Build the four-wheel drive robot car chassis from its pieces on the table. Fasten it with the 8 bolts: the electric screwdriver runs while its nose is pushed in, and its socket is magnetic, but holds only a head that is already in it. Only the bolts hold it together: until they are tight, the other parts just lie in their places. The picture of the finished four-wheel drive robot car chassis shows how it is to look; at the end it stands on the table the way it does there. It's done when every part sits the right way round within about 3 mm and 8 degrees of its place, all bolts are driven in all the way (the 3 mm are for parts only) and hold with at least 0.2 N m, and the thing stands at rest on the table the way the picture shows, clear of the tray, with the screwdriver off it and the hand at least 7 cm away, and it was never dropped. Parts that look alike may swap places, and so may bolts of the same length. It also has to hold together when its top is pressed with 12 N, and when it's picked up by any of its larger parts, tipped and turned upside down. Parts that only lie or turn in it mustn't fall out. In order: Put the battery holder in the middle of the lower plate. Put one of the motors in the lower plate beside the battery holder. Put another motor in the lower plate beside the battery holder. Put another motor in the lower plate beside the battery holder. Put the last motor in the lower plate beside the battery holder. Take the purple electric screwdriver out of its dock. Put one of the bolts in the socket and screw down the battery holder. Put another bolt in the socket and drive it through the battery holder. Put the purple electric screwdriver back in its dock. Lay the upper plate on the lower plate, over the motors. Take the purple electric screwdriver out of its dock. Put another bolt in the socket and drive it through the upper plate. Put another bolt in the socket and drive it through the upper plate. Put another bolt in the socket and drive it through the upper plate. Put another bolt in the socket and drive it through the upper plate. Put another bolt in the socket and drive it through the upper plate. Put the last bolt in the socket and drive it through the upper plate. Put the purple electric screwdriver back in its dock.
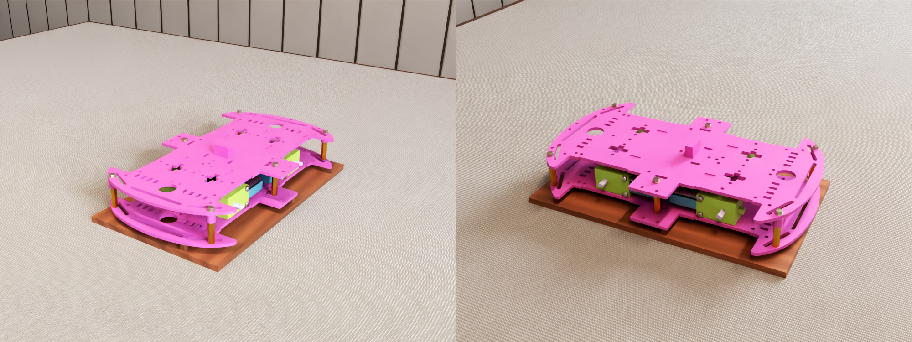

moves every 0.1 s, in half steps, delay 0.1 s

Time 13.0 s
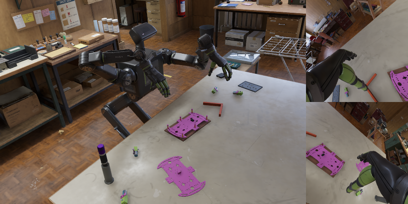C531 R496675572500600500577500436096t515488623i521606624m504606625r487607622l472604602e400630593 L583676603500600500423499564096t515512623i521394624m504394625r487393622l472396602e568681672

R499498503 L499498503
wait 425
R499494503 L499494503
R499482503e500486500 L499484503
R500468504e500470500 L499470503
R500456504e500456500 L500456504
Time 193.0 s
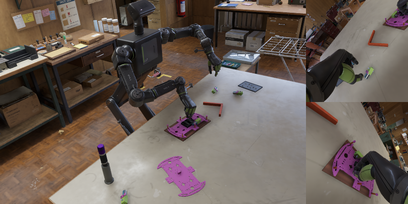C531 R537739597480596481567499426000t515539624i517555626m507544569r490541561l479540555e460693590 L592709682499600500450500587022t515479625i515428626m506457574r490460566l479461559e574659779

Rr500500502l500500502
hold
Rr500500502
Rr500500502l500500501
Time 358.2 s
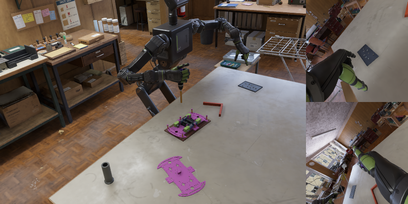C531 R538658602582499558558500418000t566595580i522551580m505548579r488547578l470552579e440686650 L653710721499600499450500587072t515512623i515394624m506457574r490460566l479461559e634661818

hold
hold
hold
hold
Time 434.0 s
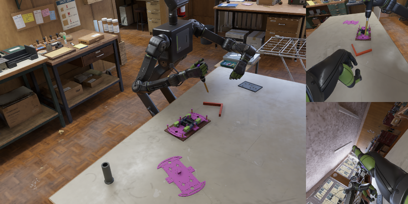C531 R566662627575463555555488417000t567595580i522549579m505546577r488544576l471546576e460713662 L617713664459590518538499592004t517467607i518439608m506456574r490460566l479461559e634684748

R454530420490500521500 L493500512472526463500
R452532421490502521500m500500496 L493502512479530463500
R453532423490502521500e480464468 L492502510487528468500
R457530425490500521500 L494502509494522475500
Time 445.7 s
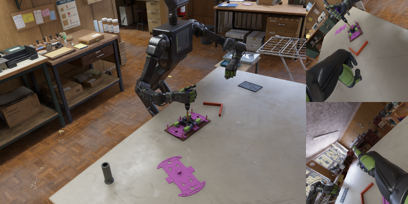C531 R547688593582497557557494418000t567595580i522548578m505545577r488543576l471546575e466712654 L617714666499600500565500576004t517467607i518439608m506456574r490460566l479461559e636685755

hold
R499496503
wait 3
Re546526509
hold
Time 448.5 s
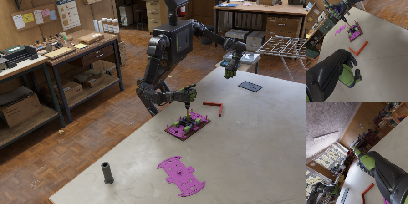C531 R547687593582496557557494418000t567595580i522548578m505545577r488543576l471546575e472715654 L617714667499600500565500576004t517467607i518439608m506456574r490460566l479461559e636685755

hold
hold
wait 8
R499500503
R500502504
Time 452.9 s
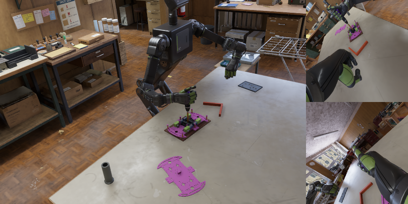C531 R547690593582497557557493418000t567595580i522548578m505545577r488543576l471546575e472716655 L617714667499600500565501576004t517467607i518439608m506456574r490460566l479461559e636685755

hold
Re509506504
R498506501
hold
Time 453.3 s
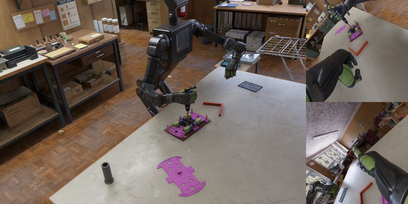C531 R547690593582497557557494418000t567595580i522548578m505545577r488543576l471546575e473716655 L617714667499600500565500576004t517467607i518439608m506456574r490460566l479461559e636685755

hold
hold
R499506503 L505500504500498500500
L514502508
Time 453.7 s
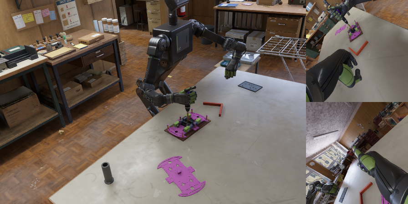C531 R547691593582497557557494418000t567595580i522548578m505545577r488543576l471546575e473716655 L617714667499600500565501576004t517467607i518439608m506456574r490460566l479461559e636685755

L530504514501494502500
L545506519503490505500
R498506501 L561512525502486506500
L576518530502482506500
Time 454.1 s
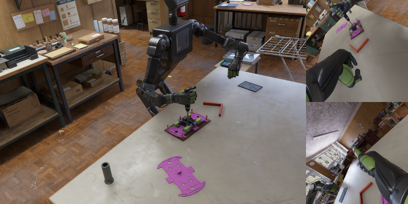C531 R547691593582497557557493418000t567594580i522548578m505545577r488543576l471546575e473716655 L623715669497600501561501579004t517467607i518439608m506456574r490460566l479461559e637685758

L583518533504480507500
L584518535504482507500
R498506501 L585520533504482507500
L585520529504480507500
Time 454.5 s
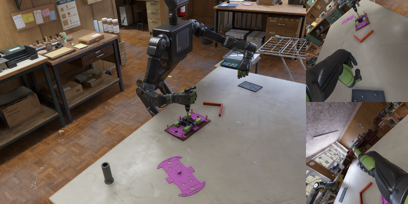C531 R547691593582497557557493418000t567594580i522548578m505545577r488543576l471546576e473716655 L638719675493600503551502586004t517467607i518439608m506456574r490460566l479461559e638685764

L587518528504480507500
R498506501 L588518527504480507500
L580526525504480507500
L566540522504480507500
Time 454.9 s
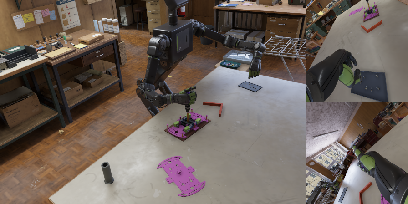C531 R547691593582497557557493418000t567594580i522548578m505545577r488543576l471546576e473716656 L660725682485599504535501594004t517467607i518439608m506456574r490460566l479461559e639683764

R498506501 L541552516503482505500
L514554508502488503500
R498506501 L498552501503494501500
L496546500502496499500
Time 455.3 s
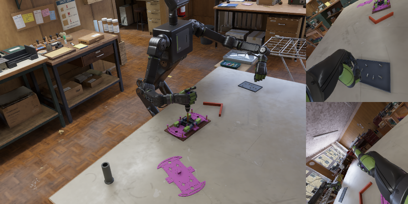C531 R547691593582497557557493418000t567594580i522548578m505545577r488543576l471546575e473716656 L669735685479598505523500597004t517467607i518439608m506456574r490460566l479461559e638684761

L497534499
R500506500m500500496r500500496 L497524499
R498508501 L497512499
R498506501 L498504501
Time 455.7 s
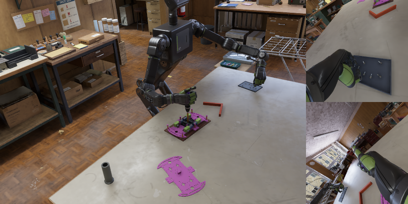C531 R547691593582497558557493418000t567594580i522548578m505545577r488543576l471546575e474716655 L669743685479598505521500598004t517467607i518439608m506456574r490460566l479461559e636687759

R498506501
hold
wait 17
L499500498
L500510493
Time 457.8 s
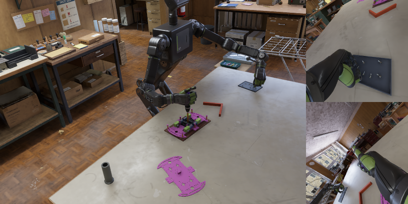C531 R547692593582497557557493418000t567594580i522548578m505545577r489543575l471546575e474716656 L669744685480598505521500598004t517467607i518439608m506456574r490460566l479461559e636687759

L500518488
L500518493
L499516498
L499516503
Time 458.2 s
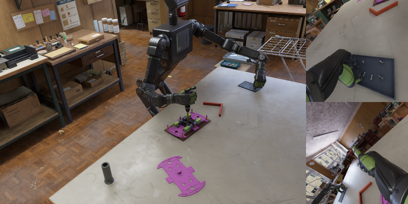C531 R547692593582497557557493418000t567594580i522548578m505545577r489543575l471546575e474716656 L669748683479598505522500598004t517467606i518439608m506456574r490460566l479461559e635687755

L498516504500500500500
L498514504500500500500
R502508499l500499498 L498512504i500500501
Lt499501502
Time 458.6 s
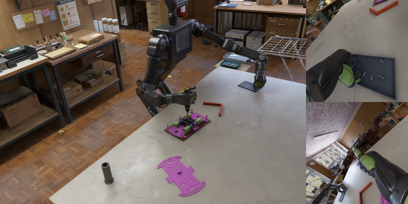C531 R547691593582497557557493418000t567594580i522548578m505545577r489543575l471546576e474716656 L669748683480598504521501598004t518467605i518439607m506456574r490460566l479461559e635687754

R500508500 L498510504
hold
Lt499502502i500499501
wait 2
Lt499500502i500501501
Lt500499500i500501500
Lt500496499i500503499m500500498r500500498l500500499
L498510504t500494498i501506498m500500497r500500497l501500497
Lm500500497
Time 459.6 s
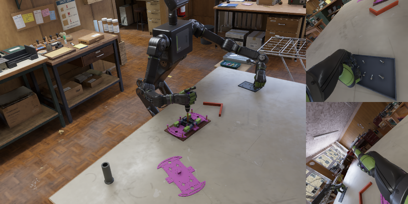C531 R547692593582497557557493418000t567594580i522548578m505545577r489543575l471545575e474717656 L669748683480598504521501598001t518465605i518441607m506456573r490460565l478461559e635687755

Lm500500497r500500497
Lt500498500i500502500m500500497r500500497l500500498
Lt500498500m500500497l500500498
L498508504t500498500i500502500m500500497r500500497l500500498
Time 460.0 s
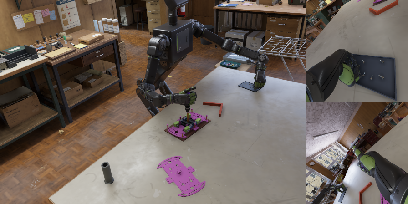C531 R547692593582497557557493418000t567594580i522548578m505545577r489543575l471545575e474717656 L669748683480598504522501598000t518460603i519445605m506456569r490460562l479461556e635688755

Lt500498500i500502500m500500497r500500497l500499498
Lm500500497l500499498
L498510504t500497500m500500497r500499497l500499498
Li500503500l500499498
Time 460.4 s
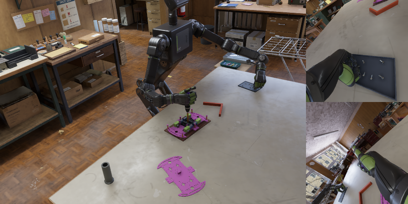C531 R547692593582497557557493418000t567594580i522548578m505545577r489543575l471545575e474716656 L669748683480598504521501598000t518460604i519446605m506456565r490460559l479460553e635688755

Lm500499498
Lr499499499l500499499
hold
Lr499498499
Lt500496499e475528480
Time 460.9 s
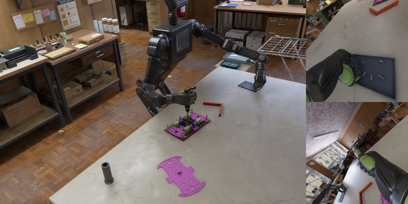C531 R547692593582497557557493418000t567594580i522548578m505545577r489543575l471545575e474717656 L669748683480598504521501598000t518460604i519446606m506455563r490459556l478458551e635688755

hold
L498510504i501503499
R500504500 L498508504
R500498500 L499502503
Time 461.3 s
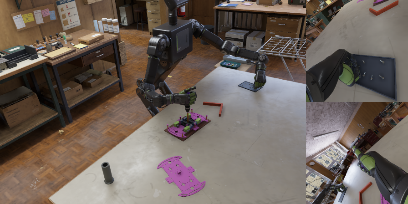C531 R547692593582497557557493418000t567594580i522548578m505545577r489543575l471545575e474716656 L669748683480598503521501598000t518460604i519446606m506455563r490457556l478458551e632691752

R500494500 L499496503
R498494501 L497490502
R497494502 L498486504t500496498i500504498
R498492504 L500486504
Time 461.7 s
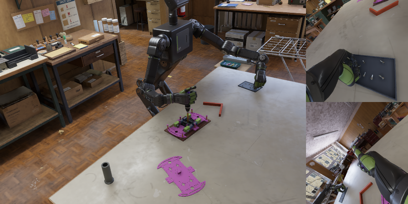C531 R547691593582497557557494418000t567594580i522548578m505545577r489542575l471545575e473716655 L669748683480598504521500598000t518459605i520446607m506455563r490457556l478458551e632691753

R498490504 L499488503
R499486503
R500484504 L500496504
R500486504 L500496504
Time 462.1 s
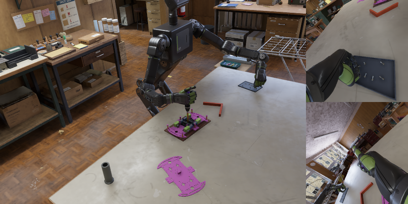C531 R547690593582495557557494418000t567594580i522548578m505545577r489542575l471545575e473716655 L669746683480598504522500598000t518459605i519446607m506455563r490457556l478458551e632691754

R499490503
hold
hold
hold
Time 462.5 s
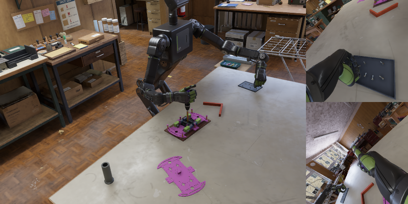C531 R547688593582496557557494418000t567594580i522548578m505545577r489542575l471545575e473716655 L669745683480598504521500598000t518459605i519446607m506455563r490457556l478458551e633691754

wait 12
Lt501496498
hold
hold
hold
hold
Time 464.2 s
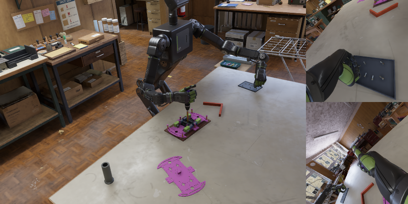C531 R547688593582496557557494418000t567594580i522548578m505545577r489542575l471545575e473716655 L669745683480598504522500598000t518459605i519446607m506455563r490457556l478458551e633691754

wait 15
R499488503 L499490503499498503500
R502478506 L498480504499496506500
R511462521501500494500 L500460504499494513500
R520452539506500487500 L502442503497490518500
R531442556508500479500 L492426495496486527500
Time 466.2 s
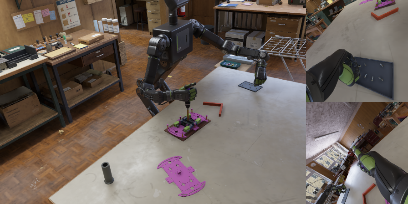C531 R547685594582495557557494418000t567594580i522548578m505544577r489542575l471545575e473716655 L669743683476597504520501598000t518459605i519446607m506455563r490457556l478458551e633690754

R539436568509500473500 L473420487496482535500
R539438572511500472500 L448440474496480535500
R537442573510500470500 L427468463497482533500
R536444575510500470500m500500496 L415484457497484533500
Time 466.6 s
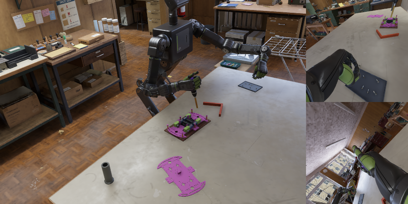C531 R555672606579477556555489417000t567594580i522548578m505544577r489542575l471545575e479722664 L664727680456590497507506600000t518459605i519446607m506455563r490457556l478458551e634690755

R539446577511500469500 L413490453495484534500e471544502
R542450580510500467500e531520556 L414494450496484531500
R545454585510500467500e512512549 L413498449496482531500
R539462577511500472500e507508541 L413496449496482531500
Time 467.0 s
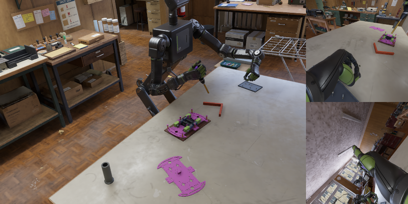C531 R563660622571455553552483416000t567594580i522548578m505544576r489542575l471545575e488728676 L645723670436576489492508599000t518459605i519446607m506455563r490457556l478458551e627699756

R534470564508500476500e512506533 L411498450496484531500
R523480544506500484500e514504522 L413496453496484531500e457538496
R514488529504500491500e510504515 L417492456498484530500e465532505
R505492516 L425492460497486525500e477522508
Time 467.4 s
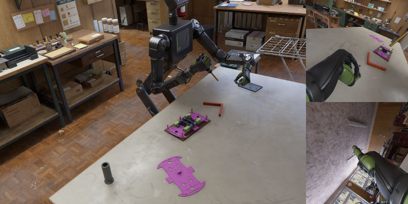C531 R572651638560437549548479415000t567595580i522548578m505544576r489542575l471545575e491729684 L623722657421557477476507597000t518459605i519446607m506455563r490457556l478458551e617709755

R502496506499500498500 L436492467497488521500e482516505
L456496479496490517500
L474496488498494511500e493506504
L488498496
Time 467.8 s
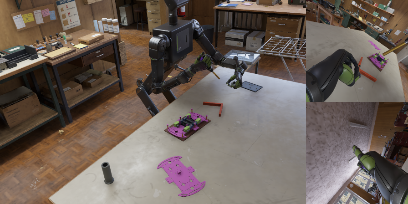C531 R573651639559435548547479414000t567595580i522548578m505544576r489542575l471545575e492729685 L609720649415543468466503594000t518459605i519446607m506455563r490457556l478458551e612713756

R499496503
L499498503
hold
hold
hold
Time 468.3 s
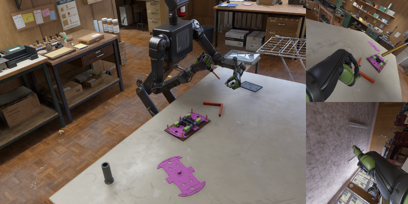C531 R573651639559435549547479414000t567595580i522548578m505544576r489542575l471545575e492729685 L608720648415541467465503594000t518459605i519446607m506455563r490457556l478458551e613713756

hold
hold
hold
hold
L498498501
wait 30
R500500504
R507504507e498500501 L499498503503502498500
R515514509e499500503 L499498503508506495500
R526526512e506502510 L501496502512510490500
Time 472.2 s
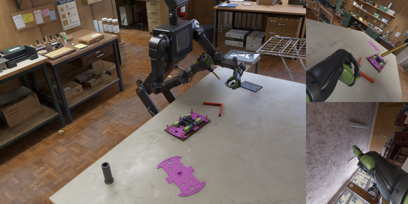C531 R573652640559435549547479414000t567595580i522548578m505544576r489542575l471545575e492729686 L608720648415542468466502594000t518459605i519446607m506455563r490457556l478458551e613713756

R533532515e511502514 L501496502514510489500
R534530516e515502516 L501496502516512488500
R529528515 L502496503513510491500
R523524514e514502515 L499496503508506495500
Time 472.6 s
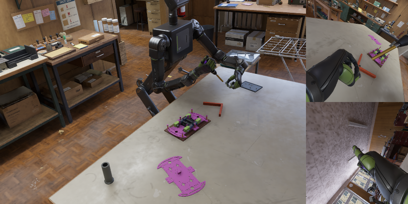C531 R579658642559435548547479414000t567595580i522548578m505544576r489542575l471545575e494729689 L608721649416550478472496596000t518459605i519446607m506455563r490457556l478458551e618708752

R519518512e505500504 L499498503504504495500
R514514508e502500499 Lt502495498
R508508505
R502502503
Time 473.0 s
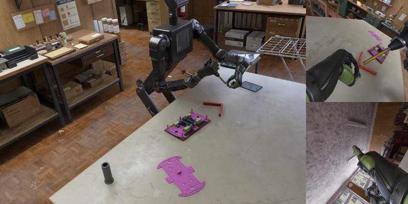C531 R585664644559435549547479414000t567595580i522548578m505544576r489542575l471545575e496730691 L608720649418555485477491597000t518459605i519446607m506455563r490457556l478458551e619705751

L498496501t501496498
hold
hold
hold
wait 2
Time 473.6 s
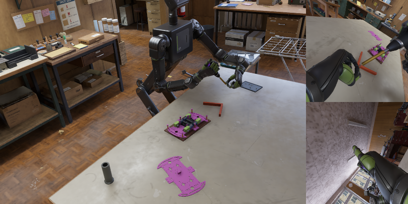C531 R585664644559435549547479414000t567595580i522548578m505544576r489542575l471545575e496730691 L608720649418555485477491597000t519459605i519446607m506455563r490457556l478458551e619705751

hold
hold
hold
hold
hold
hold
hold
hold
Lt500496498
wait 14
L497494502501506502500
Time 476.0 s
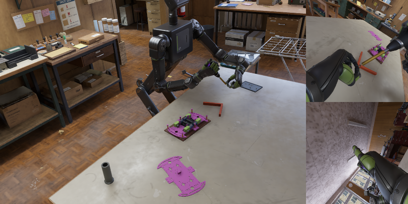C531 R585664644559435549547479414000t567595580i522548578m505544576r489542575l471545575e496730691 L608720649418555485477491597000t519459605i519446607m506455563r490457556l478458551e619705751

L493490500502514506500
L493490497501518509500t500496497
L496496498501520509500
L499496498500514507500
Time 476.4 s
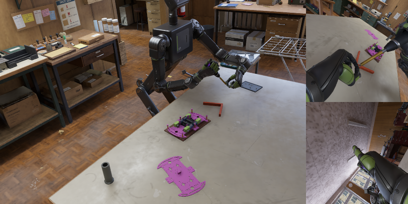C531 R585664644559435549547479414000t567595580i522548578m505544576r489542575l471545575e496730691 L607719649414551493485490598000t519459605i519446607m506455563r490457556l478458551e619703747

L497494499
L497492502497498499500
L498494504496494498500
L500496504493492497500t500495497i501505498
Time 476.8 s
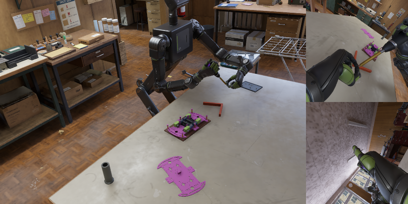C531 R585664644559435549547479414000t567595580i522548578m505544576r489542575l471545575e496730691 L607718649413549497491490599000t519459605i519446607m506455563r490457556l478458551e619701744

L500496504493492497500
L498498501497496499500
L497498499504506502500
L497498499509514504500
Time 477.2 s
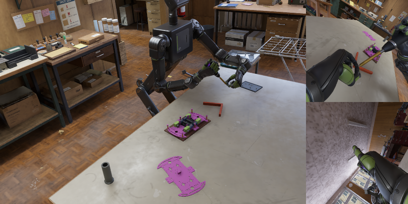C531 R585664644559435549547479414000t567595580i522548578m505544576r489542575l471545575e497730691 L607718649414550491486493599000t518459605i519447607m506455563r490457556l478458551e619704747

L496500498512516504500
L496500498511514502500
L497498499507508503500
L500496500500500500500
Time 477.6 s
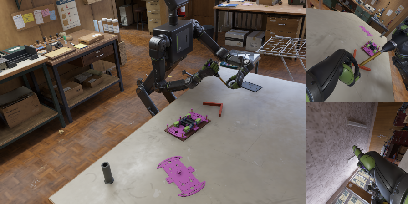C531 R585664644559435549547479414000t567595580i522548578m505544576r489542575l471545575e496730691 L607719648412547504497485599000t518459605i519447607m506455563r490457556l478458551e620698740

Rr500500496 L501496502493494497500
L500496504493490497500
L499494506493490497500
hold
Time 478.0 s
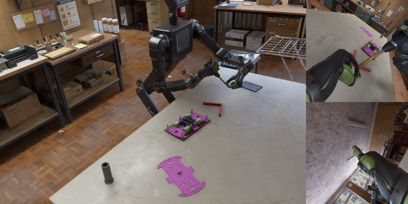C531 R585664644559435549547478414000t567595580i522548578m505544576r489542575l471545575e496730691 L607718648412548501494488599000t518459605i519447607m506455563r490457556l478458551e619700742

hold
L499498503
L502502503
L505506504
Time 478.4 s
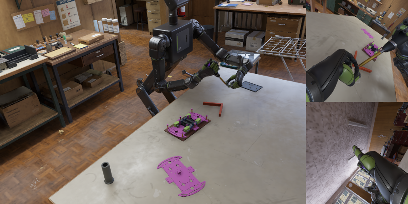C531 R585664644559435549547478414000t567595580i522548578m505544576r489542575l471545575e496730691 L607718649413549498492489599000t518459605i519447607m506455563r490457556l478458551e619701743

Rm500500496 L508506505
L505502504t500496498
L501500502t500495498
hold
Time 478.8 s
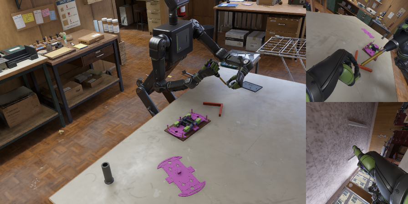C531 R585664644559435549547479414000t567595580i522548578m505544576r489542575l471545575e497730691 L608720649413549498492490599000t518459605i520448606m506455563r490457556l478458551e619701743

hold
Li501504498
L499496503
hold
